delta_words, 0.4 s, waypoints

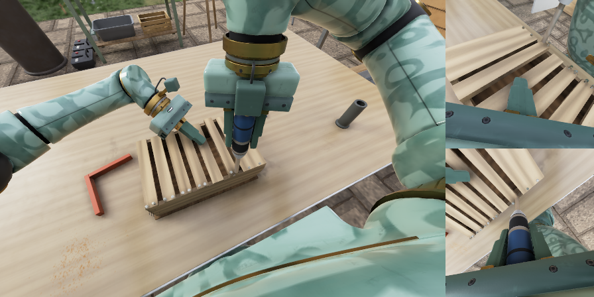R 33 228 168, -2 98 -20, 100 0 -9, 32. L -62 360 264, 74 57 -36, -44 0 -90, 0. Base. Head -24 57. Camera 456, 0 84 55, 100 0 0

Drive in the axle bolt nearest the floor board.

R left 1 down 4 away 1 cw 1 close 10 L down 5 tipleft 1 open 1 B500501500 E500500
